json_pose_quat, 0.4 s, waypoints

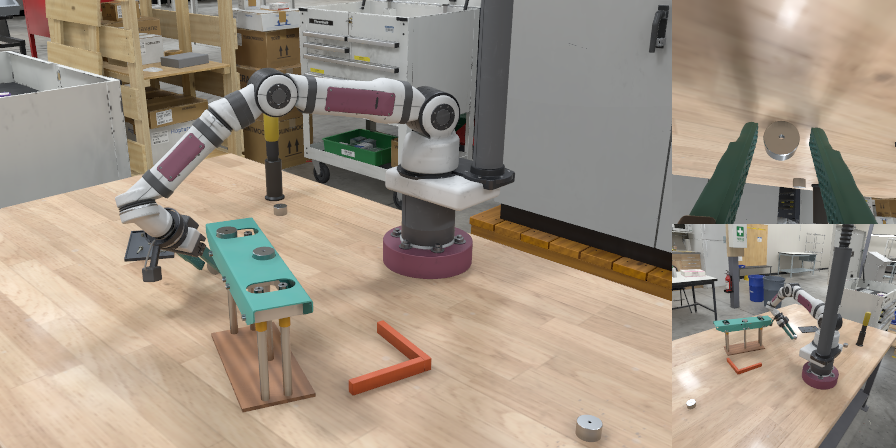R 338 -235 20, -65 -23 -72, 33 -94 0, 44. Camera 1021 874 600, -62 -69 -36, -74 67 -2
{"arm": {"position": [0.338, -0.235, 0.020], "rotation": [0.064, 0.914, 0.157, -0.369], "gripper": 0.044}}

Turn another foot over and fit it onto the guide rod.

{"arm": {"position": [0.337, -0.234, 0.019], "rotation": [0.064, 0.909, 0.157, -0.380], "gripper": 0.000}}
